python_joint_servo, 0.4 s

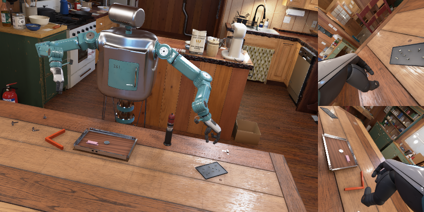R joints 54 67 -44 122 68 -68 19, 464 -265 243, 0 -1 -100, 87 49 0, 21, tips 16 21 107, 17 72 107, 6 43 74. L joints 24 65 -26 85 31 -86 97, 421 608 89, -1 -1 -100, -5 -100 1, 12, tips 15 -28 124, 15 -66 126, 6 -43 74. Torso joints 319. Base. Camera 1773 418 911, -89 -9 -44, -15 98 12
right.servo_j([0.940, 1.170, -0.761, 2.131, 1.187, -1.187, 0.331])
right.gripper.move(0.021)
right.move_thumb(0.016, 0.021, 0.107)
right.move_index(0.017, 0.072, 0.107)
right.move_middle(0.006, 0.043, 0.074)
left.servo_j([0.423, 1.139, -0.448, 1.490, 0.533, -1.501, 1.690])
left.gripper.move(0.012)
left.move_thumb(0.015, -0.028, 0.124)
left.move_index(0.015, -0.066, 0.126)
left.move_middle(0.006, -0.043, 0.074)
torso.move(0.319)
base.move(0.000, 0.000, 0.000)

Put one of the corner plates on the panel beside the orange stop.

right.servo_j([0.936, 1.169, -0.764, 2.129, 1.182, -1.184, 0.330])
right.gripper.move(0.022)
right.move_thumb(0.016, 0.021, 0.106)
right.move_middle(0.006, 0.043, 0.073)
left.servo_j([0.287, 1.235, -0.409, 1.307, 0.629, -1.307, 1.716])
left.move_thumb(0.015, -0.028, 0.125)
torso.move(0.321)
